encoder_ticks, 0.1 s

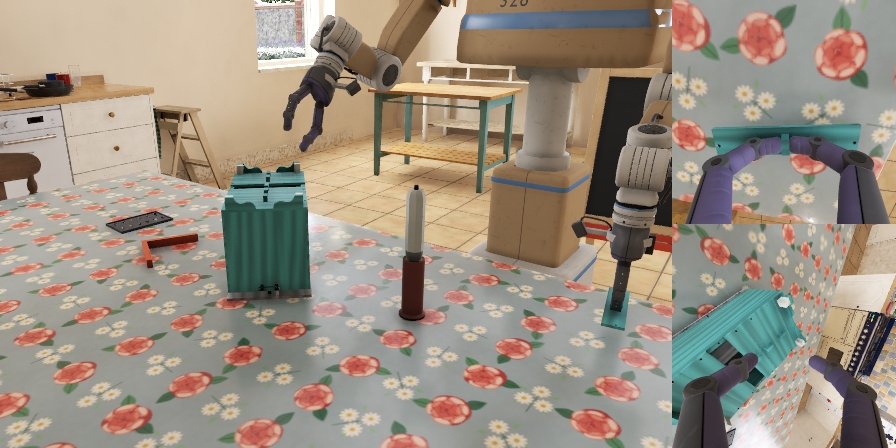R joints 27 18 -2 95 -59 -67 55, 551 -296 297, 66 5 -75, 73 18 66, 58, tips 0 -38 146, 0 37 147. L joints 17 -1 3 63 5 -76 3, 409 288 48, 6 -1 -100, -98 -18 -6, 3, tips 0 12 130, 0 -8 130. Torso joints 678. Base. Camera 1339 460 494, -72 -60 -33, -64 77 -1
2350,2255,2023,3131,1372,1280,2670,58,0,-38,146,0,37,147,2242,2035,2078,2760,2106,1184,2083,3,0,12,130,0,-8,130,678,0,0,2048

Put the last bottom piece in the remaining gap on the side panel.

2351,2254,2023,3129,1373,1281,2669,59,0,-39,146,0,38,147,2199,2041,2076,2939,2061,1120,2028,0,0,7,127,0,0,126,678,0,0,2048
